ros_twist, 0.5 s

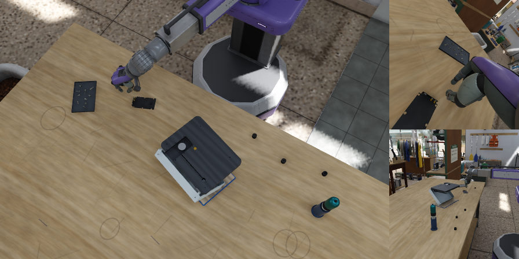R 696 -237 49, -1 3 -100, 42 -91 -3, 2, tips 15 33 122, 15 64 122, 6 37 87, -9 32 78, -18 32 70. Base. Camera 1144 405 1300, -33 -22 -92, -52 85 -2

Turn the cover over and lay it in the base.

twist: {linear: {x: 0.013, y: 0.032, z: 0.004}, angular: {x: -0.24, y: 0.63, z: 0.02}}
gripper: {position: 0.000}
thumb: {thumb_x: 0.000, thumb_y: 0.002, thumb_z: -0.001}
index: {index_x: -0.001, index_y: -0.003, index_z: 0.000}
middle: {middle_x: 0.002, middle_y: 0.000, middle_z: -0.001}
ring: {ring_x: 0.000, ring_y: -0.001, ring_z: 0.002}
little: {little_x: -0.001, little_y: 0.000, little_z: 0.000}
cmd_vel: {linear: {x: 0.000, y: 0.000}, angular: {z: 0.000}}
